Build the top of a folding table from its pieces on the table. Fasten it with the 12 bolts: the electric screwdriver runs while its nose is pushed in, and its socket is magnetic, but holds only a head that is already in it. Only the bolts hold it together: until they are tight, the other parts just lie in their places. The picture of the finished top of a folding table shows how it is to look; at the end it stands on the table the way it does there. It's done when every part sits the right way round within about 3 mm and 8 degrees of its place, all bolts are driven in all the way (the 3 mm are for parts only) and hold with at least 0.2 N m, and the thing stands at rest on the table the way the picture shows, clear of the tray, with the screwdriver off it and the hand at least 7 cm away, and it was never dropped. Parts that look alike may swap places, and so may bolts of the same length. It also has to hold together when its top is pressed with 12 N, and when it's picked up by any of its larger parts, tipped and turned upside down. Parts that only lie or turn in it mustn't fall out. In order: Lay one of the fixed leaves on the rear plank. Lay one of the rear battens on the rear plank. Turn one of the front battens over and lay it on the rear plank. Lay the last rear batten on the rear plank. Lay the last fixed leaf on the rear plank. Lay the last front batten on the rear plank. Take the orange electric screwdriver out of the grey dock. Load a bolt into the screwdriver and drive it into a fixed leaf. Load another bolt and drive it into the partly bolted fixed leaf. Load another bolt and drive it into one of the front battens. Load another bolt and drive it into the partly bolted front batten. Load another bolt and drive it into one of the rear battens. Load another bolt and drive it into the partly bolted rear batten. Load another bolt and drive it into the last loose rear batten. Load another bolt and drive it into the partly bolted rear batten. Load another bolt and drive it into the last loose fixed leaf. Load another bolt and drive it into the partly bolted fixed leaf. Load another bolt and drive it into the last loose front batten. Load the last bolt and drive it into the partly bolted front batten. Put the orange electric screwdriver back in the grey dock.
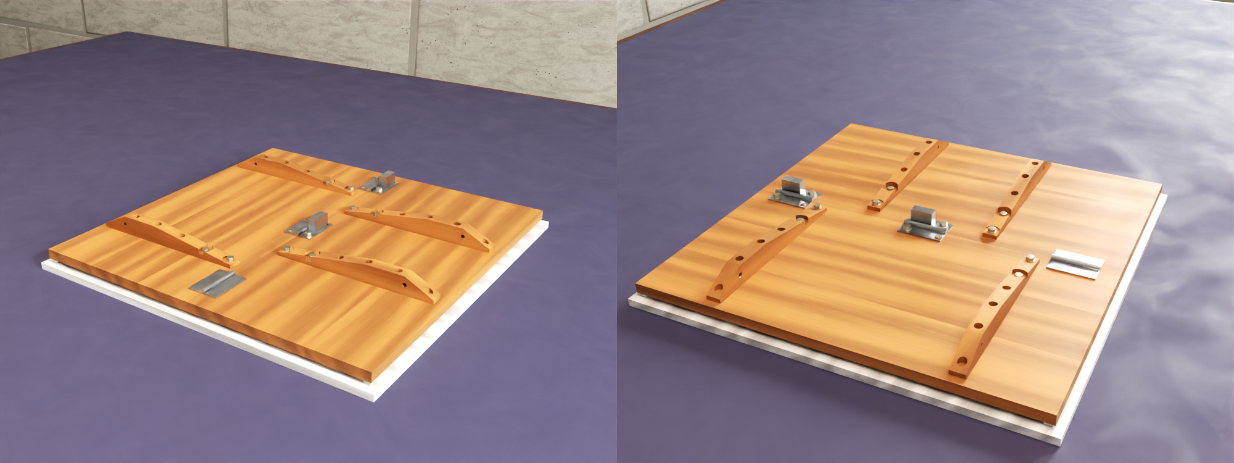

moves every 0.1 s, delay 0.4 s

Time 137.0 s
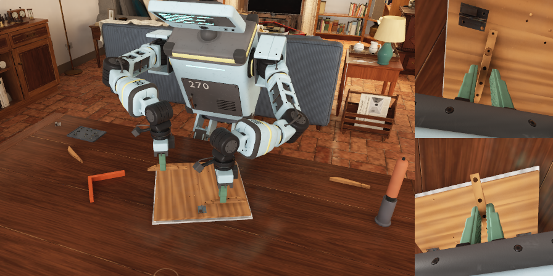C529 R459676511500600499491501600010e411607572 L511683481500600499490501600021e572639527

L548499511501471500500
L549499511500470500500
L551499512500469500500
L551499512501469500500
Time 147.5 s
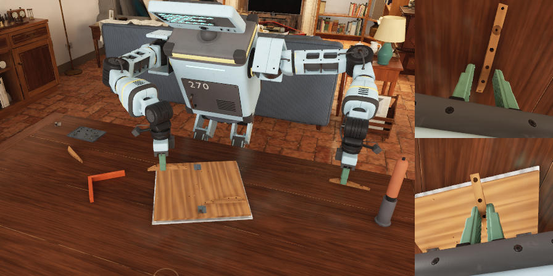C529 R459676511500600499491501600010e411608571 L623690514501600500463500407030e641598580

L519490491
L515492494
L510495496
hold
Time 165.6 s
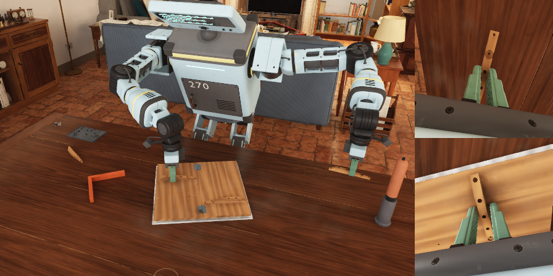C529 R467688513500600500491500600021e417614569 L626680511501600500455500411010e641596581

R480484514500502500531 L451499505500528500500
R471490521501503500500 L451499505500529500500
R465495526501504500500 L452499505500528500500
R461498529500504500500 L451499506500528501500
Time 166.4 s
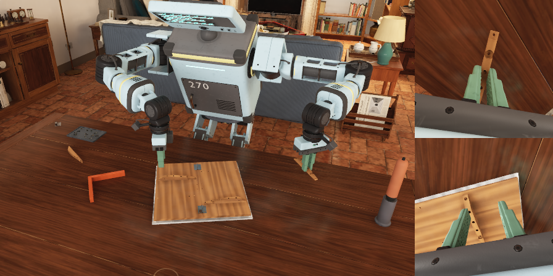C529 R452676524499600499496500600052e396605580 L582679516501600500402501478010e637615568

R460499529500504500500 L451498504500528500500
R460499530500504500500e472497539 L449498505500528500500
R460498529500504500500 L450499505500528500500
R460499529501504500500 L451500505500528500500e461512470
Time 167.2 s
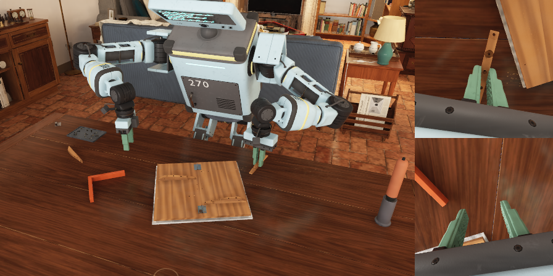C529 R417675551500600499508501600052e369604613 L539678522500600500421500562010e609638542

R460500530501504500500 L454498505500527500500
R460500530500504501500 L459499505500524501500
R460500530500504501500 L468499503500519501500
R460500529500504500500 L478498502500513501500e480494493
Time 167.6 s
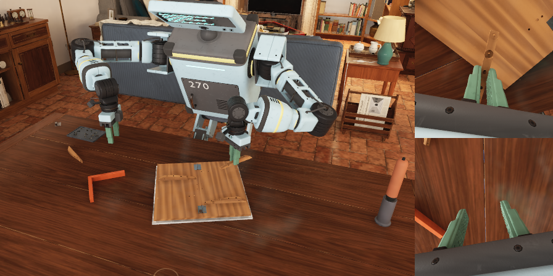C529 R399675564500600499515501599052e362604634 L517677524500600499455501589010e590635530

R460500529501504500500 L488499501500507500500
R461499529501504500500
R461499529500504500500 L499500500
R460500529500505501500
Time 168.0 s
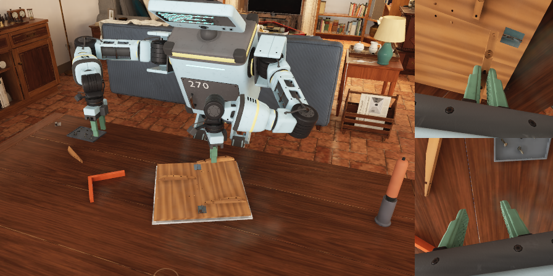C529 R382675577500600499521501598052e361608654 L501676526499600500487500599010e576634526

R459500530500505501500
R459499530500504500500
R460499530500504500500
R461500529500504500500e507506518
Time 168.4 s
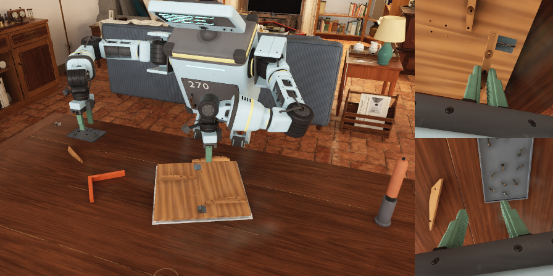C529 R364674590500600500527500596052e364611669 L499676526499600500491500600010e575634526

R461500529500504500500 Le501498500
R460500529500504501500e505505512
R460500529501504501500 L500499500
R461500529501505500500
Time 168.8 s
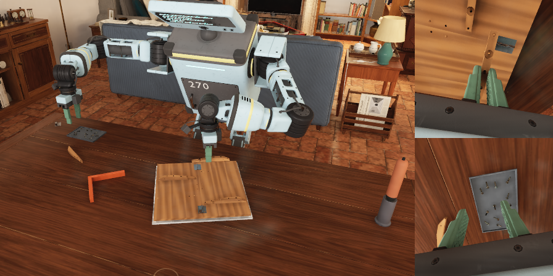C529 R346674604500600499534501594052e367613680 L499676526499600500491500600010e575634526

R462499527500505500500
R465500526500503501500
R473499520500502501500
R482499513500502501500
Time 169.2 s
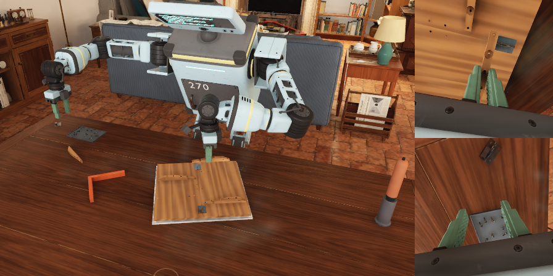C529 R331674616500600500539500592052e368614683 L499676526500600500491500600010e575635526

R490499507
hold
hold
hold
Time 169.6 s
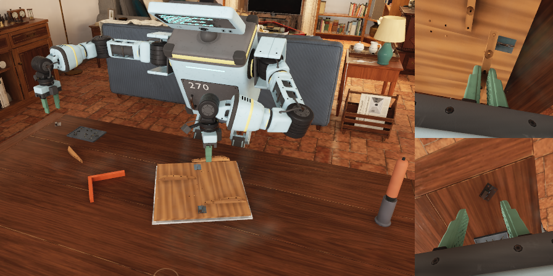C529 R315674627500600499544501590052e368614683 L499676526500600500491500600010e575634526

hold
hold
hold
hold
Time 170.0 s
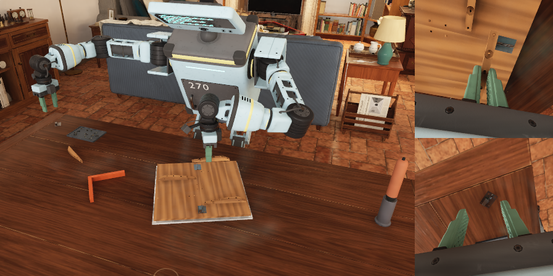C529 R313674628499600499544501590052e368614683 L499676526500600500491500600010e575634526

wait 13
L502502500
L506506500
L511511501
L515516502
L515518502
L512517501
L507514501
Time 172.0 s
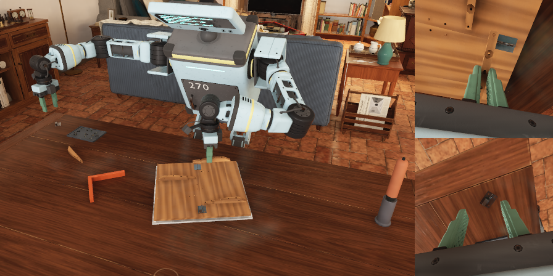C529 R313674628499600500544501590052e368614683 L500678526499600500491500600010e578635526

L503511501
L500507500
L500505500
L500503500
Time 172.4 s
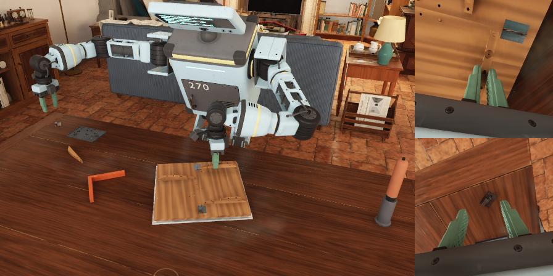C529 R313674628499600499544501590052e368614683 L506685527500600500491500600010e583638529

L500502500
hold
hold
hold
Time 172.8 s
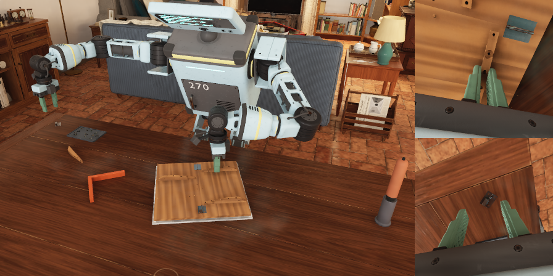C529 R313674628499600500544501590052e368614683 L507688527499600500491500600010e583639529

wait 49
L500502500500500500514
L500502500500500500511
hold
hold
L500499500
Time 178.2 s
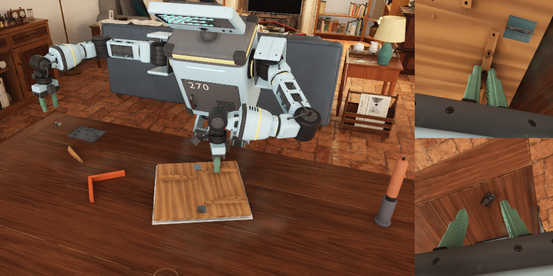C529 R313674628499600500544501590052e368614683 L507688527499600499491501600017e583639529

L500496500
L500493500
L500486500
L501479500
L506474497
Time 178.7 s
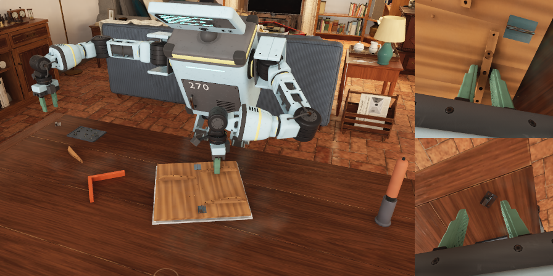C529 R313674628499600500544501590052e368614683 L507688527499600500491500600021e584639529

L513473494500500500540
L522475489500500500540
L529477484500500500540
L535477480
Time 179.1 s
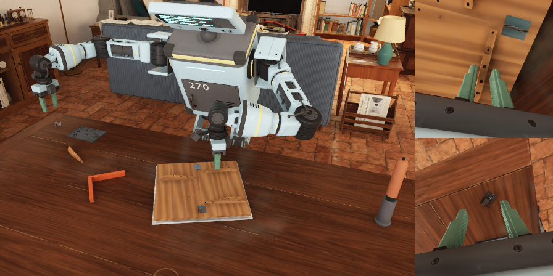C529 R313674628499600500544501590052e368614683 L507681527499600499491500600021e584636528

L538479479
L539479480
L539478480
L538478480
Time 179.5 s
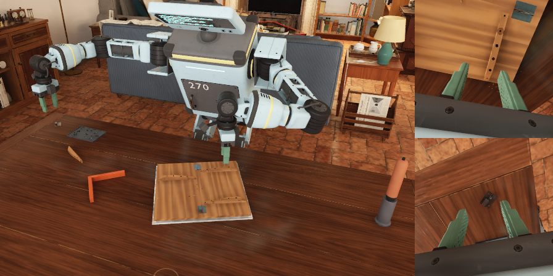C529 R313674628499600499544501590052e368614683 L516671522499600499491501600054e591631529

L538479479500499499500
L538479478
L539480478e519485513
L539480479
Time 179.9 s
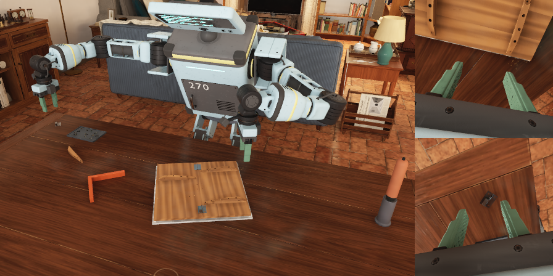C529 R313674628499600499544501590052e368614683 L535660512499600499491501600065e608623535

L538480479
L538480479
L538479479
L538479479e507487506
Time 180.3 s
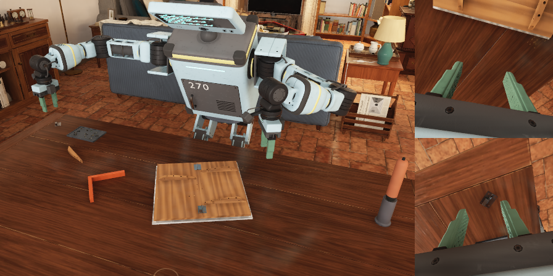C529 R313673628499600499544501590052e368613683 L552651502500600499490501600065e616617541

Re500502500 L539479479
L539478479500499500500e503488502
L538480480e501485501
L535480481
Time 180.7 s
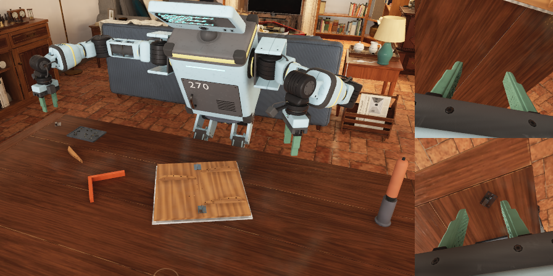C529 R313674628499600500544501590052e368613683 L569642492499600500490500600065e620613544

L531484483e498485499
Re500503499 L523489487
L515492491e498493499
Re500504500 L507497496
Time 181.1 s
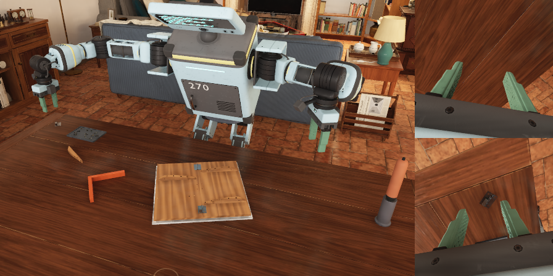C529 R313674629499600500544501590052e368614683 L584634484499600500489500599065e620609545

Le500496501
Re500503500
R500500500 L500499500e501498501
hold
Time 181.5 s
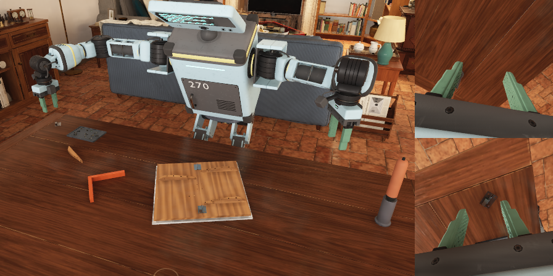C529 R313673628499600499544501590052e368613683 L595627478499600500489500599065e619604544

hold
hold
hold
hold
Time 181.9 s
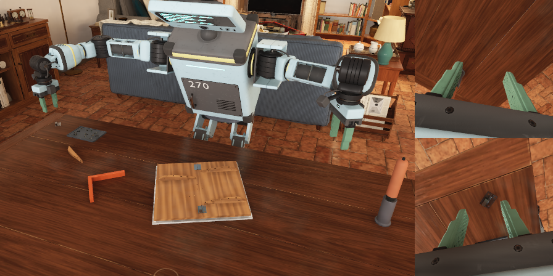C529 R313674629499600499544501590052e368613683 L595627478499600499489500599065e619603544

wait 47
R500500500500500500484
R500502499500496500500
R501505499500491500500
R503511498500481500500
R505516497500471500500
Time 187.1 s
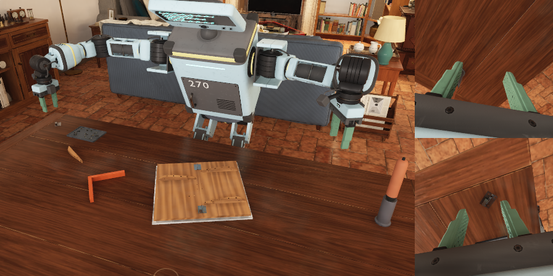C529 R313674629499600500544501590052e368613683 L595628478500600500489500599065e619604544

R506519496500466500500
R506521496501464499500
R505520497501469499500
R504519498500477500500
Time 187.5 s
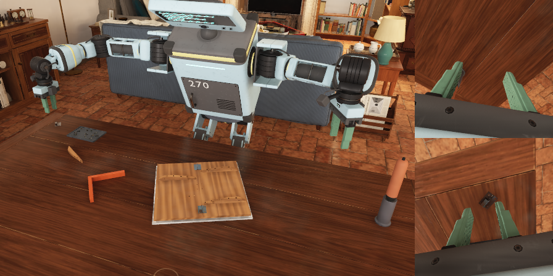C529 R314676628499600499530501595036e368613683 L595628478500600500489500599065e619604544

R502516500499488500500
R501514500499495500500
R500510500
R500506499500500500464
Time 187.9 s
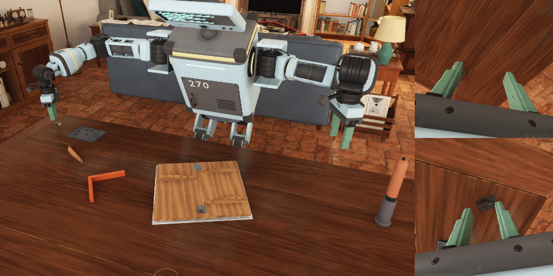C529 R317685627500600500479500598036e368612681 L595628478500600500489500599065e619604544

R500503499
R500501500
hold
hold
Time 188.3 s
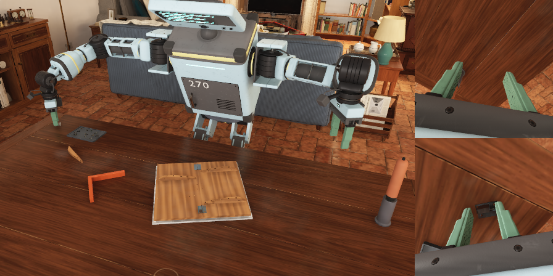C529 R317691627500600499468501595036e367612680 L595628478500600500489500599065e619604544

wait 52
R500498500
R500494500
R501487499e502503505
R502479498
R508477494
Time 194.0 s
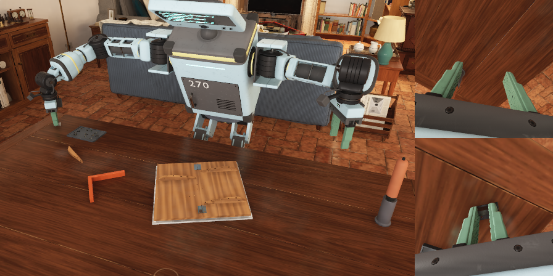C529 R317692626500600500468500595017e367612680 L595628478500600500489500599065e619604544

R517479485500501500500
R525485478501502500500
R532492472501502500500
R537497467500502500500
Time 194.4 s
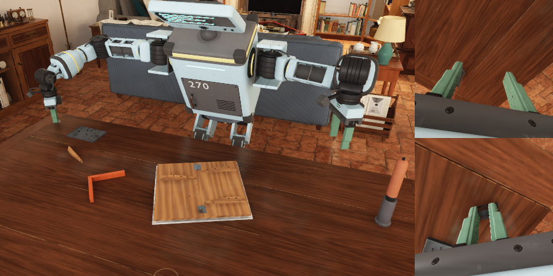C529 R318685626500600499468501595017e368613682 L595628478500600500489500599065e619604544

R539498465
R539498466500502499500
R540499466500502499500
R540499466499502500500
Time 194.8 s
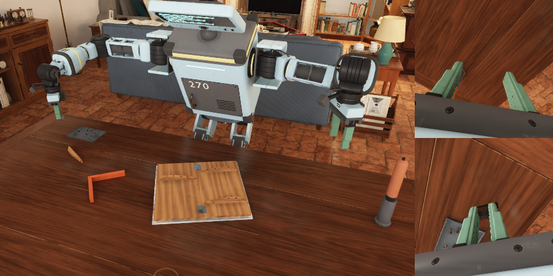C529 R330680615499600500470499596017e367612680 L595628478500600500489500599065e619604544

R539499466499502500500
R539499466500502499500e493494470
R539499465500502499500
R538500465500502500500e494493464
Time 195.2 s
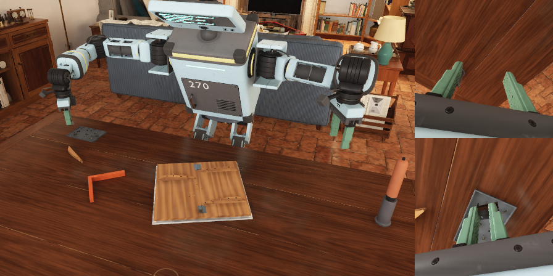C529 R348679600500600500473500596017e364611673 L595628478500600500489500599065e619604544

R540500466500502500500 Le499503499
R539497466500502500500e498493460
R539499467500502500500
R538497466499502500500e503493457
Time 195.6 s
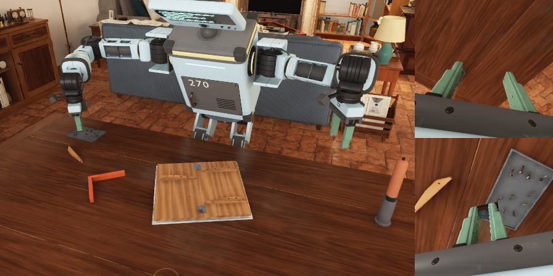C529 R365679584500600500476500597017e361609658 L595628478500600500489500599065e619603544

R539499466500502499500
R539497466500502500500
R539498467500502500500e511496455
R540499467499502500500
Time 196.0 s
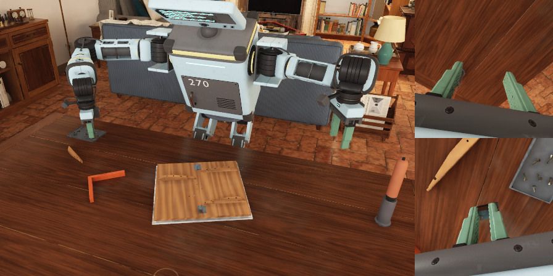C529 R382678569500600500479500598017e361607639 L595628478500600500489500599065e619603544

R539498466499502500500
R540497465500502499500
R539498465500502500500e524497457
R539498465499502500500
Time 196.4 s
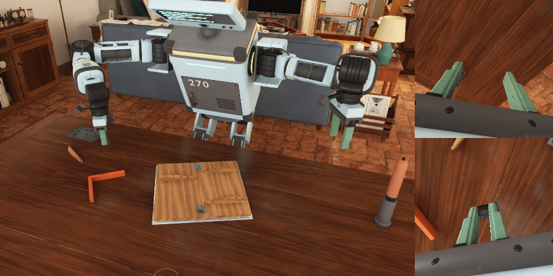C529 R399678554500600500483500598017e366605619 L595628478500600500489500599065e619605544

R539498466499502500500
R539499467500502500500
R540498466500502500500
R538498468499502500500
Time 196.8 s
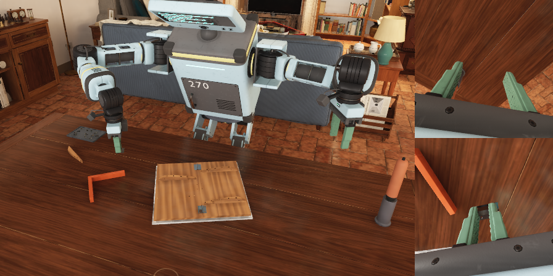C529 R414677540500600500485500599017e373605604 L595628478500600500489500599065e619604544

R534499471
R527500477499501500500e529500480
R517499485
R509499492500501500500
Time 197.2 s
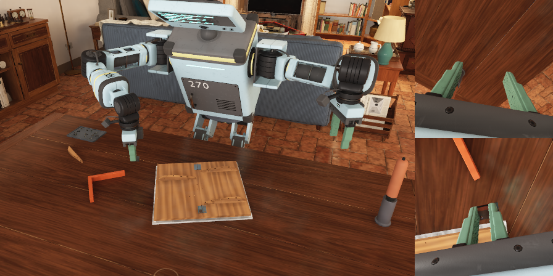C529 R432676525500600501489499599017e387606587 L595628478500600500489500599065e619604544

hold
R501499499
hold
R500500500
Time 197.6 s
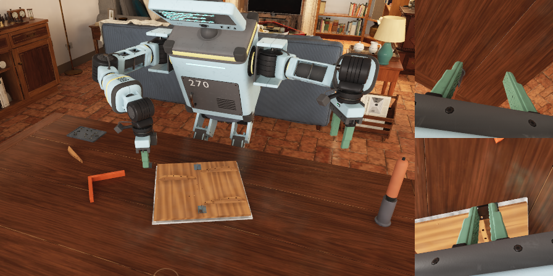C529 R444675514500600500491500600017e401606577 L595628478500600500489500599065e619604544

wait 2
B500503500
B500509500
B500515500
B500521500
